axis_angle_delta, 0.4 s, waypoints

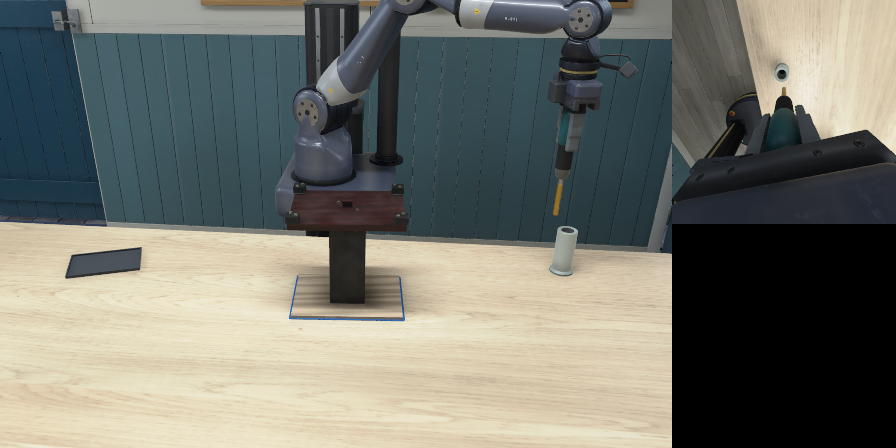R 336 506 281, 0 0 -100, 98 18 0, 34. Base. Camera 1507 201 649, -90 -10 -43, -11 99 -1

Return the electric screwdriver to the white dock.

position: -0.5 2.9 -2.3; rotation: 0.91 0.07 0.40 0.2; gripper: 0.0
base: 0.0 0.0 0.0
